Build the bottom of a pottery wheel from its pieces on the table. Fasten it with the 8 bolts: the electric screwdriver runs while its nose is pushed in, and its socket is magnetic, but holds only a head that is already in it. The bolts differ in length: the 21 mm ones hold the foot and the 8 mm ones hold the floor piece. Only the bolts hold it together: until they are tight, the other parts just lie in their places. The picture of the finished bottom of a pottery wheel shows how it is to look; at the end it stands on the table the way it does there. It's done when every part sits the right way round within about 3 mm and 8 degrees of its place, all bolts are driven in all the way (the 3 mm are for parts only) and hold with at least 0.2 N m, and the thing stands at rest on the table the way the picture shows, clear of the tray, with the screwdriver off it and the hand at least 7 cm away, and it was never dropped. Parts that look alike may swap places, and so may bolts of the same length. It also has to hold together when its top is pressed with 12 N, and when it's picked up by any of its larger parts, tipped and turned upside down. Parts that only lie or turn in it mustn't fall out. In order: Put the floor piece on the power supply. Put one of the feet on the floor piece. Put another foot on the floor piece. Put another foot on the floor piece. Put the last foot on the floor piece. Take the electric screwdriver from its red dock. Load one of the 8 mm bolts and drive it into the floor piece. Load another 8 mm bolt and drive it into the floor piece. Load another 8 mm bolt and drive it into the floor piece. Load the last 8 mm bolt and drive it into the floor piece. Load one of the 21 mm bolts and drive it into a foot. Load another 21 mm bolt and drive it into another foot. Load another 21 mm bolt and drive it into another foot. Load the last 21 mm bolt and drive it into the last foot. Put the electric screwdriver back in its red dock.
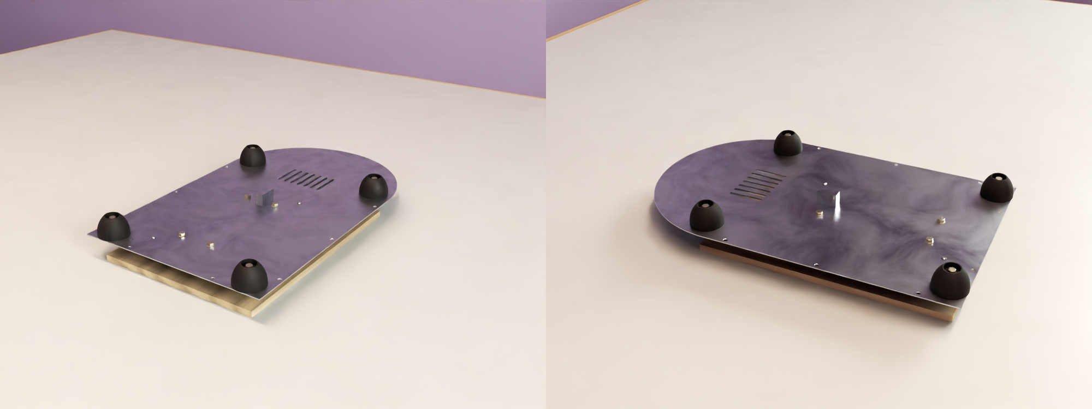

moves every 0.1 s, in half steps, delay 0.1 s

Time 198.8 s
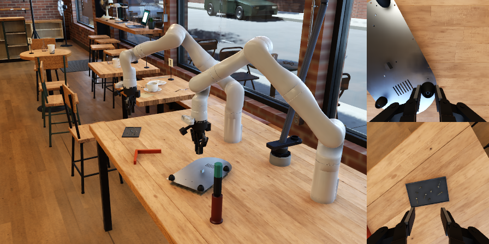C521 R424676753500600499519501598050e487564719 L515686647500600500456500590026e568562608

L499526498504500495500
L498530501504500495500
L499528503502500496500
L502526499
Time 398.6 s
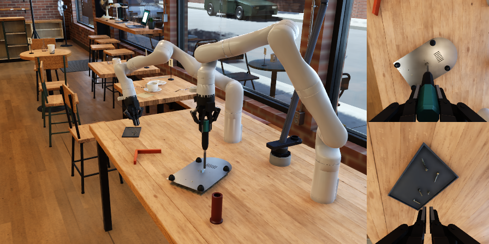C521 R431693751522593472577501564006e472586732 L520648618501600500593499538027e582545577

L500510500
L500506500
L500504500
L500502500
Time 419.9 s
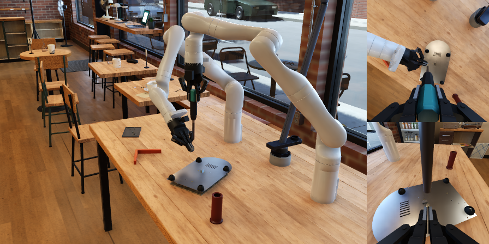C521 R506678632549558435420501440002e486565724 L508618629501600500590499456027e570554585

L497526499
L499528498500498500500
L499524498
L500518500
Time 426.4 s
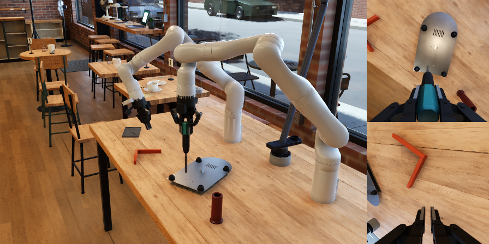C521 R452682709536589474448543574010e486565718 L500644603501600500591499458027e568556566

R441506581532542499500
R440508579532544499500
R446512573531542500500
R455518568527538502500
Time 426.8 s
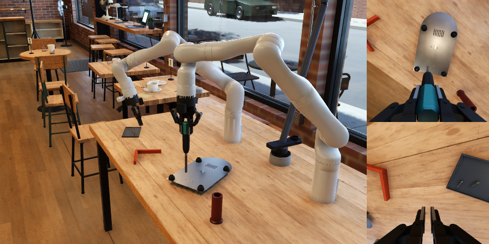C521 R440683727532594485476523594010e480573718 L500644603501600500591499458027e568556566

R464526552523532503500
R474534537518526503500e480534486
R485536518513514502500
R497532507506506501500
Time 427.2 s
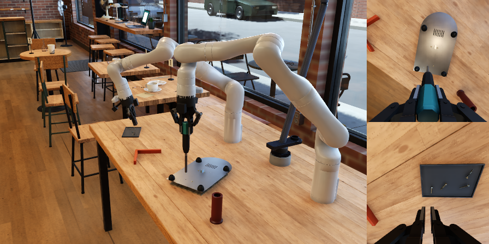C521 R430688741529596495505504600010e475581717 L500644603501600500591499458027e568556566

R500520500
R500508500501500502500
hold
hold
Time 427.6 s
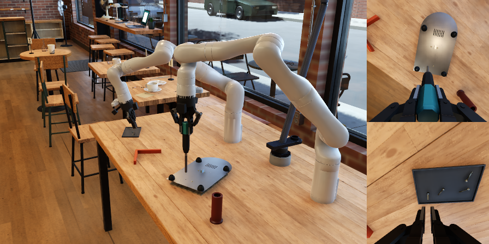C521 R430693742528596497508501600010e473583716 L500644603501600500591499458027e568556566

hold
hold
hold
hold
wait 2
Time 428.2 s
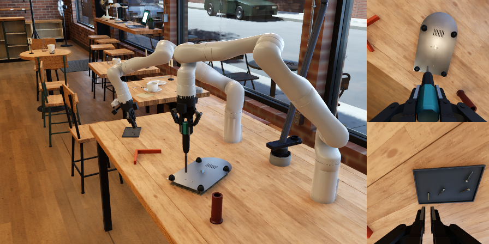C521 R430693741528596497507501600010e474583716 L500644603501600500591499458027e568556566

hold
hold
hold
hold
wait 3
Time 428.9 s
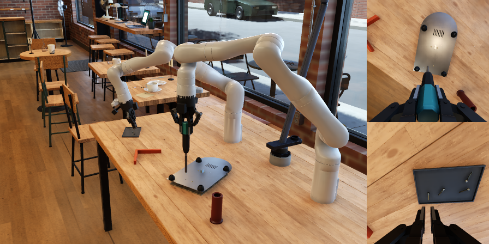C521 R430693741528596497507501600010e474583716 L500644603501600500591499458027e568556566

hold
hold
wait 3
L500500500
L500508500
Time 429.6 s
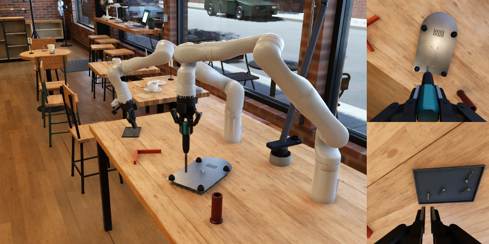C521 R430693741528596497507501600010e474583716 L500644603501600500591499458027e568556566

L501518502
L501522502
L500518500
L498512501
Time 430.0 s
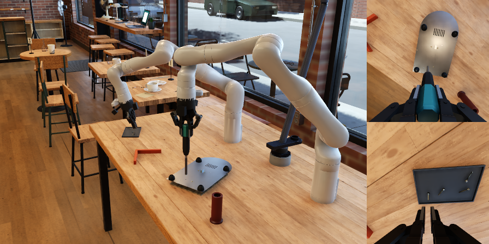C521 R430693742528596497507501600010e474583716 L500647603501600500591499458027e568556566

L500508500
L500506500
L500504500
L500502500
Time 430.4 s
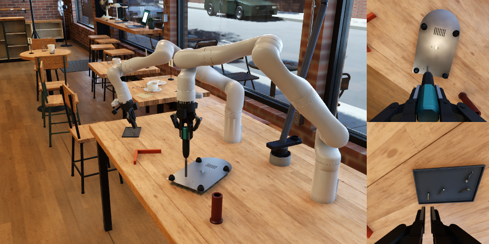C521 R430693742528596497507501600010e474583716 L500650603501600500591499458027e567557566

L500502500
hold
L500500500
L500500500
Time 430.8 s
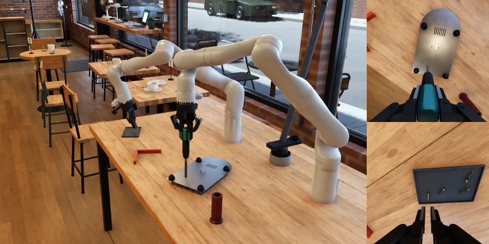C521 R430693742528596497507501600010e474583716 L500651603501600500591499458027e567557566

hold
L500500500
L500502500
L500502500
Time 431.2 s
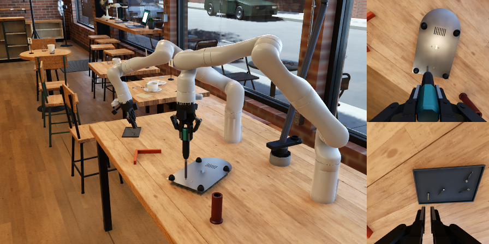C521 R430693742528596497507501600010e474583716 L499651603501600500591499458027e567557566

L500502500
hold
hold
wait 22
R500508500 L500502500
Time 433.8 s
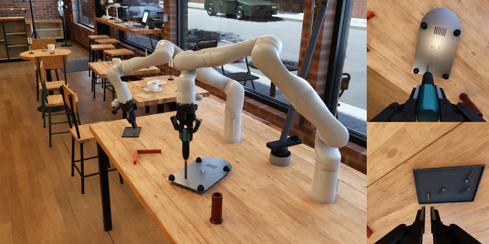C521 R430693742528596497507501600010e474583716 L499652603501600500591499458027e567557566

R500520500500502500500 L500506500
R501530502 L500506500
R501532502500502500500 L500506500
R500526500 L500508500
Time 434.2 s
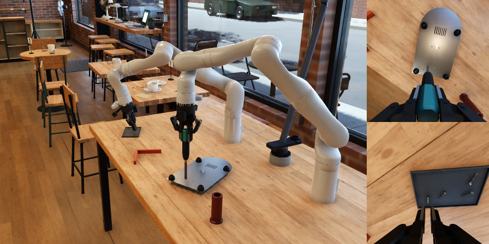C521 R430696742528596497508501600010e473585716 L499652603500600500591500458027e566557566

R500522500 L500510500
R500516500 L500510500
R502514499 L500512500
R500508500 L500512500
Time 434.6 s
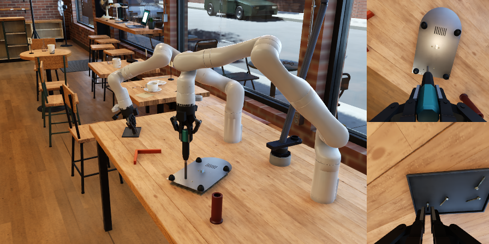C521 R430702742528596497509501600010e471587716 L499653603501600500591499458027e566558566

R500506500 L500514500
R500504500 L500514500
R500504500 L502516499
hold
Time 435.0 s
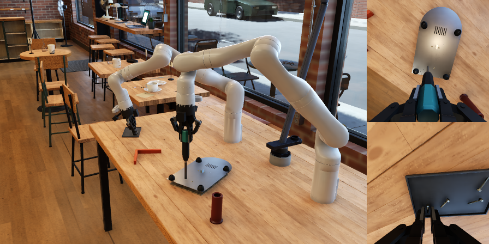C521 R430703742528596497509501600010e471587716 L499653603501600500591499458027e566558566

R500504500500500500495
R500504500500500500495
R500504500500500500495
R500504500500500500491
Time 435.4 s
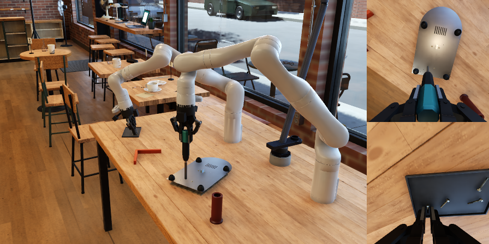C521 R430703742527596497509501600002e471587716 L499653603501600500591499458027e566558566

R502500499
hold
R502504499
hold
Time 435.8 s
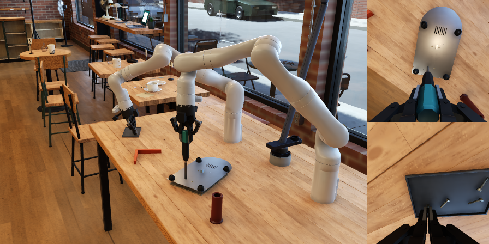C521 R430703742527596497509501600002e471587716 L499654603501600500591499458027e566558566

L500512500
hold
hold
hold
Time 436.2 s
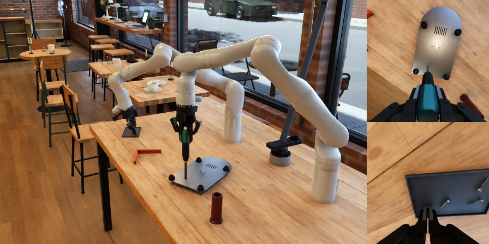C521 R430703742527596497509501600002e471587716 L499654603501600500591499458027e566558566

hold
hold
hold
hold
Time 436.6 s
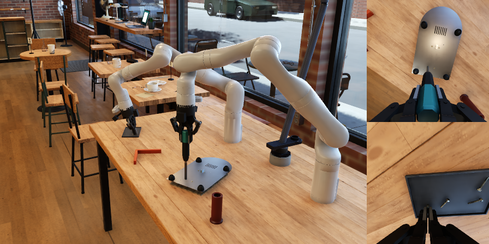C521 R430703742527596497509501600002e471587716 L499654603501600500591499458027e566558566

hold
hold
hold
hold
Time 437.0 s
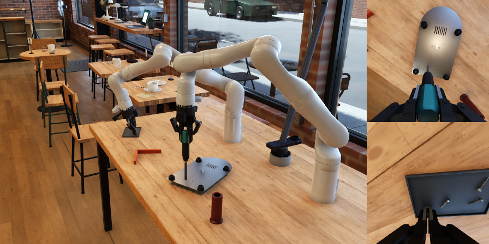C521 R430703742527596497509501600002e471587716 L499654603501600500591499458027e566558566

hold
hold
hold
hold
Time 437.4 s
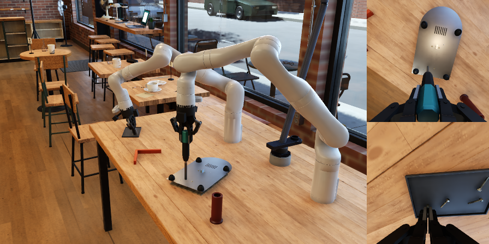C521 R430703742527596497509501600002e471587716 L499654603501600500591499458027e566558566

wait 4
R500500500 L500506500
R500480500 L500486500
R500460500 L500466500
R496448500 L500452500
R500460500 L498446501
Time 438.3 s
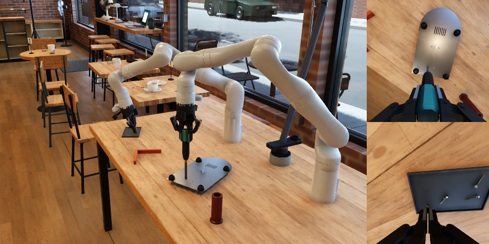C521 R430699742527596497509501600002e472585716 L500651603501600500591499458027e567557566

R502480499 L501460502
R500492500 L500468500
L500480500
L500492500
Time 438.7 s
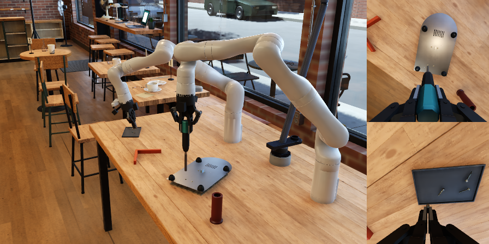C521 R430693742527596497509501600002e474582716 L499642603501600500591499458027e568556567

hold
hold
hold
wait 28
R502488496494494499500 L500480500500494500500
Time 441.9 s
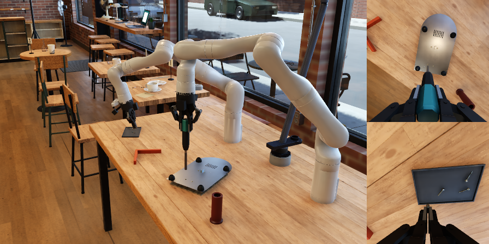C521 R430693742527596497509501600002e474583717 L499641603501600500591499458027e568556567

R507468489488484496500 L500450500500486500500
R520458471479474496500 L502422508500478500500
R538466446472466496500 L506414522500472500500
R553482430467460497500 L514428545500470500500
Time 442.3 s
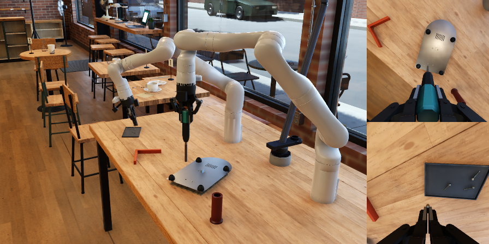C521 R433687737530595490495512599002e475580719 L500630604501600500595500469027e570554569

R555488422466458498500 L522446566498470501500
R557490421464460499500e520474502 L525462576498474501500
R559494419462460500500 L523470575500476500500
R557494418462460502500 L520476563500478500500
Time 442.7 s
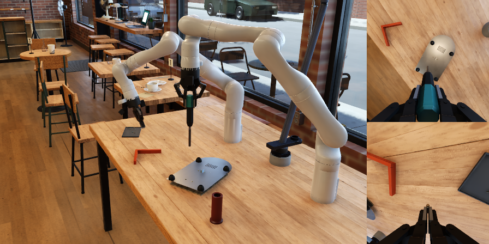C521 R445685721536590477466536587002e480572720 L504619617500600500599500489027e571553579

R556494419462462502500 L517482555500482500500
R555494422463462504500 L512494539500484500500
R555494422461464505500 L507504526502488499500
R554492420460464508500 L504510514502494499500
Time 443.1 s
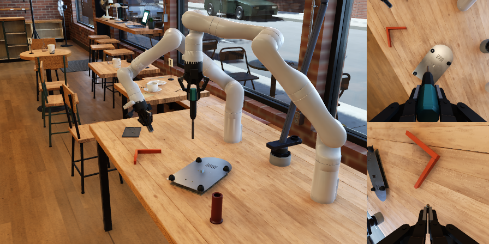C521 R456684703542583464442555560002e484568722 L508616628500600500600500503027e572553586

R555492422459466509500
R557492421458466512500
R555494422458468512500e503496512
R556494419459470513500 L500500500
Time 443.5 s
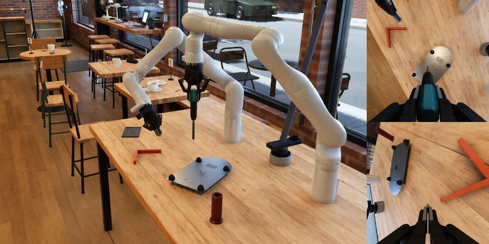C521 R467682688546575453428563530002e486565726 L508618629501600500600499505027e572553587

R557496421457472514500
R558494422457472517500
R556494423457472517500
R555494422457474517500
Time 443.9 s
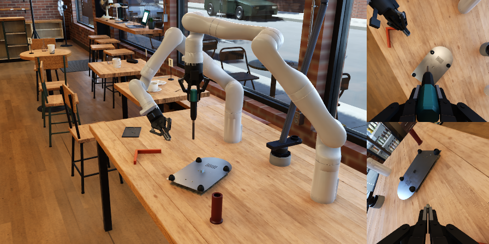C521 R480681668551563441418556488002e485566728 L508618629501600501600499505027e572553586

R555496422455476518500
R555496422456478520500
R554494424457480522500e477530512
R552494428457482522500
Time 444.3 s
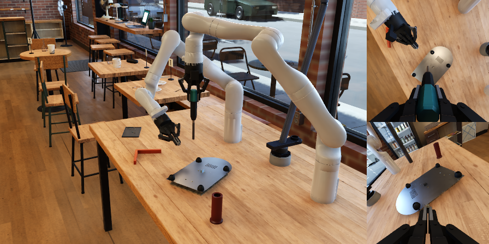C521 R492679651554550433416534458002e482571732 L508618629501600500600499505027e572553586

R550496432460486520500
R542498439464488518500
R534498449470490516500
R528500462480494513500
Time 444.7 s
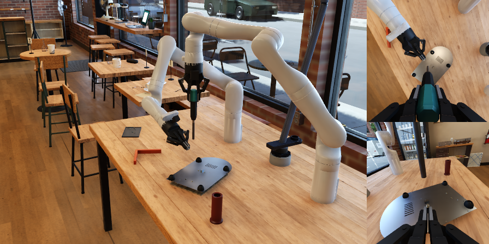C521 R502678637556539427419508442002e476579734 L508618629501600500600499505027e572553586

R523500472490498506500
R513502483
hold
hold
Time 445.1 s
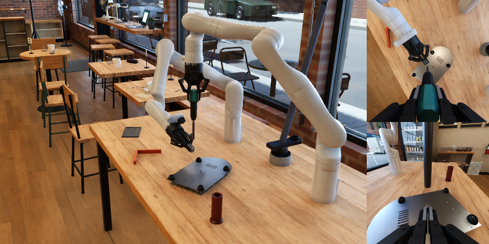C521 R506678631556536425420500440002e473584735 L508618629501600500600499505027e572553586

hold
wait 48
L500508500
L498520501
L498528501
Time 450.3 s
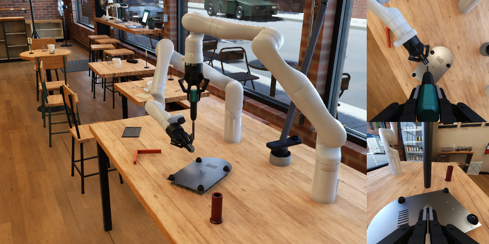C521 R506678631556536425420500441002e473584735 L508618629501600501600499505027e572553586

L498526501
L500522500
L500516500
L500512500
